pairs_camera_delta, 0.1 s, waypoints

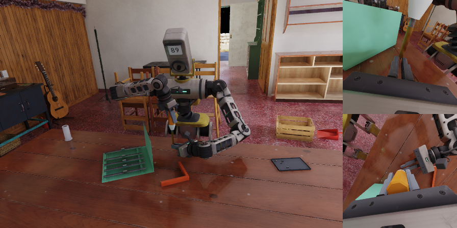R 5 27 1101, 28 84 47, 51 28 -81, 33. L 18 169 1144, -65 0 76, 72 -30 62, 9. Base. Camera 1417, -6 -93 -37

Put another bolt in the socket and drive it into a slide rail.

R: position x=+0 y=-1 z=-1 rotation rx=+0.0 ry=+0.7 rz=+0.0 grip=-10 | L: position x=+0 y=-1 z=+0 rotation rx=+0.0 ry=+0.1 rz=+0.0 grip=+7 | base forward=+0 left=+0 turn_left=+0.0
